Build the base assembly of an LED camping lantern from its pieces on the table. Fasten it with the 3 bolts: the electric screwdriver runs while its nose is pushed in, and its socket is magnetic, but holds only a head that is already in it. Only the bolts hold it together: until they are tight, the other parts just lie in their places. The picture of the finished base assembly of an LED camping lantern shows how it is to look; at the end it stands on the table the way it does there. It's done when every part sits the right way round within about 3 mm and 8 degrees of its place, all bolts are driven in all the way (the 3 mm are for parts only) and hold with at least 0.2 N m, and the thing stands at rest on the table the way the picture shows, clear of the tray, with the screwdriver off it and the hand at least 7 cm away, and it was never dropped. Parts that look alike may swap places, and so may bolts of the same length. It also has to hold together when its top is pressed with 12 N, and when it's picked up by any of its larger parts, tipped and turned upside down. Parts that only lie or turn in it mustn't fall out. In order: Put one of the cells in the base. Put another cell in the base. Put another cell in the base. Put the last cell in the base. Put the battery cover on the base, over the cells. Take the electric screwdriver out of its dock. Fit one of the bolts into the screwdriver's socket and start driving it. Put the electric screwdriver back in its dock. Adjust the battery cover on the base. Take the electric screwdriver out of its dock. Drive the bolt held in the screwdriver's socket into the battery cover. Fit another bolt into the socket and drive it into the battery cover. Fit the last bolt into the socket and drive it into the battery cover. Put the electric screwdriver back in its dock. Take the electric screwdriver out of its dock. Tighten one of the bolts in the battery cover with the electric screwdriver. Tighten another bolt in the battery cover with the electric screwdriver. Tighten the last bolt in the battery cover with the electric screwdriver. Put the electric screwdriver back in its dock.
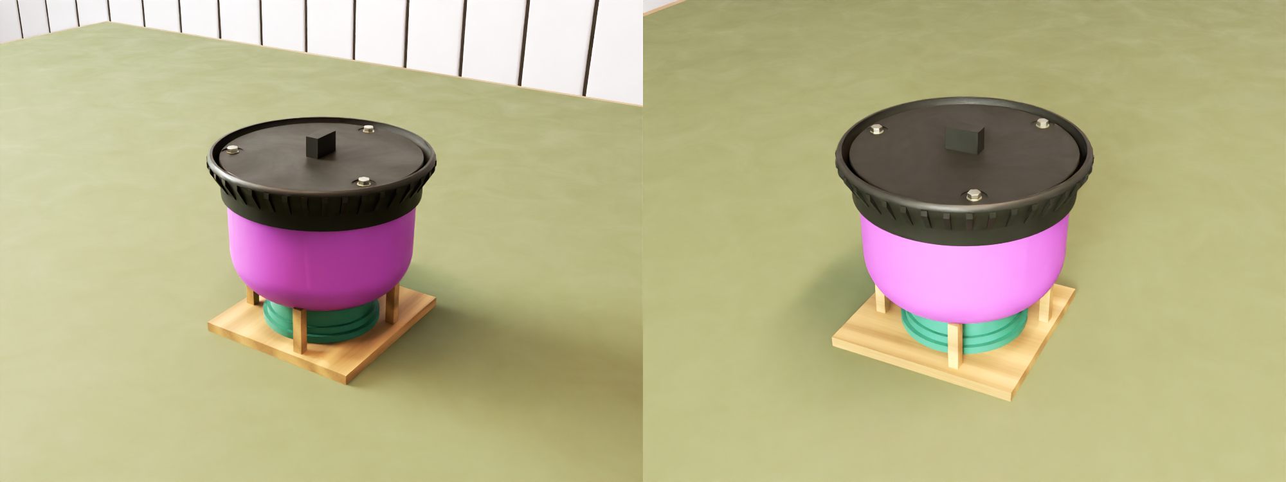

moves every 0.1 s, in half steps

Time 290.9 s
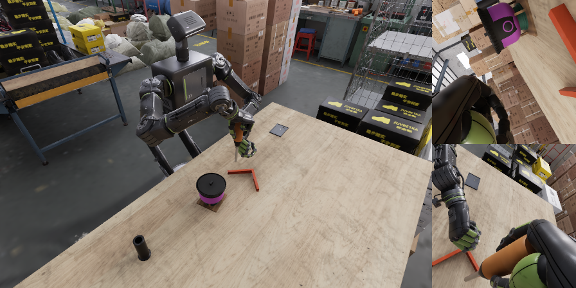C539 R523639436499600502582499557028t514526624i524570625m506568625r490543556l478542551e439628426 L540685452563525426576503565000t518460606i519448608m506456565r490458558l479459553e554681574

R583494550 L469494452480512482500
R574496543499498498500 L479496467485508489500
R555500533499498498500 L490498485
R534502523502498499500
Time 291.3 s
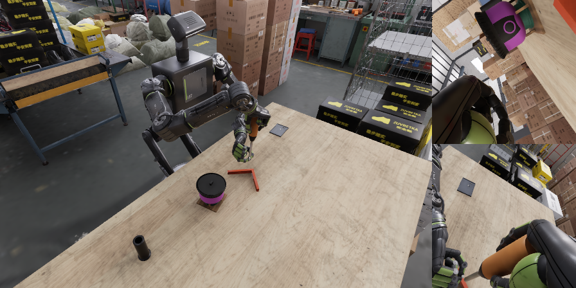C539 R537640444499600503581499559028t514526624i524570625m506568625r490543556l478542551e453627431 L537685445560514422579503561000t518460606i519448608m506456565r490458558l479459553e548685569

R514500514 L499498503499500498500
R502496506
R499494503499500498500 Lt500497499
hold
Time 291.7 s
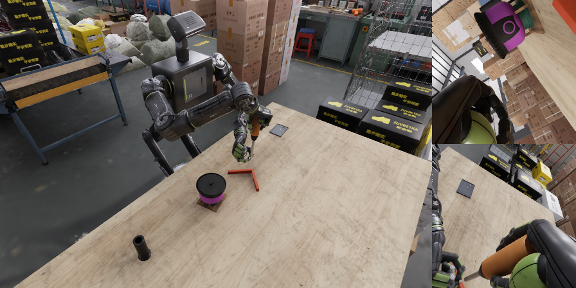C539 R538640445499600504581498559028t514526624i524570625m506568625r490543556l478542551e455627431 L536685445560513421579502561000t518460606i519448608m506456565r490458558l479459553e548685569

R499496503
hold
Li501504497
hold
hold
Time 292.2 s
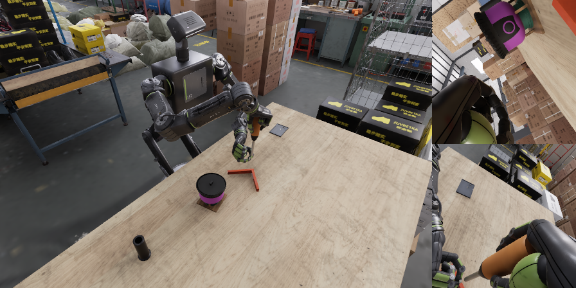C539 R538640445500600504581498559028t514526624i524570625m506568625r490543556l478542551e455627431 L536685445560514421579502561000t518460606i520448608m506456565r490458558l479459553e548685569

hold
hold
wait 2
R497498503
R493500505
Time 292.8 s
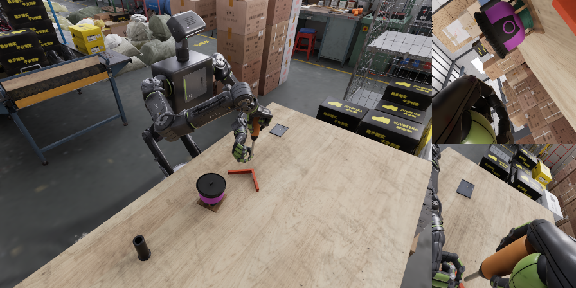C539 R538640445500600504581498559028t514526624i524570625m506568625r490543556l478542551e455627431 L537685445560514421579502561000t518460606i520448608m506456565r490458558l479459553e548685569

R491502505 Li500504498
R491504505
R491504505 Lt500496498
R493504503
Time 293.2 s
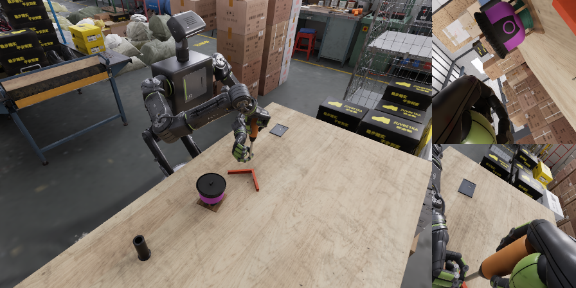C539 R537642446500600504581498559028t514526624i524570625m506568625r490543556l478542551e453629430 L536685445560514421579502561000t518460606i519450607m506456565r490458558l479459553e548685569

R496506501
R499506503
R500504504
hold
